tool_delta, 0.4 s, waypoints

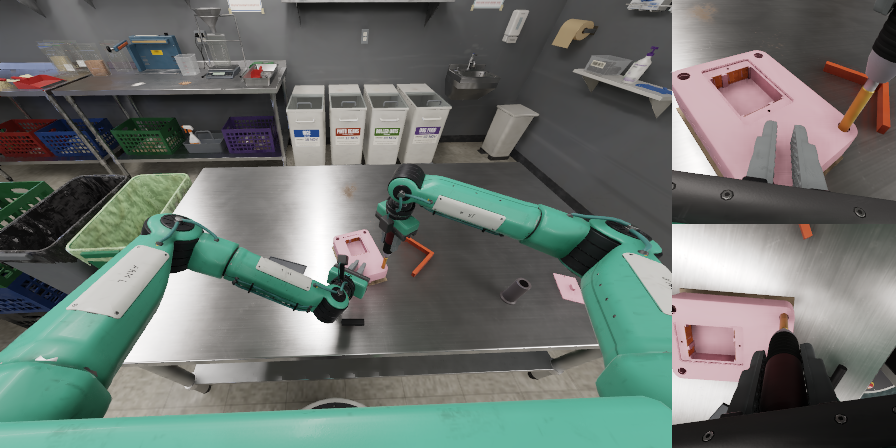R 156 516 427, -2 100 -1, 53 0 -85, 30. L 76 621 421, 43 40 81, 88 0 -47, 14. Base. Camera 707, 0 72 70, 100 0 0

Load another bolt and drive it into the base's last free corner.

R501500505500501500480 L500500500 B500500500
